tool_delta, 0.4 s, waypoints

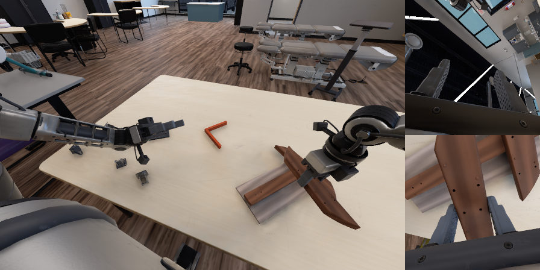R 311 386 202, 0 100 0, 97 0 23, 45. L -82 289 335, 94 -34 0, 21 59 78, 67. Base. Head 25 45. Camera 508, 0 71 71, 100 0 0

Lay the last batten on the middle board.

R526397527500500479490 L500500500 B500500500 E500500
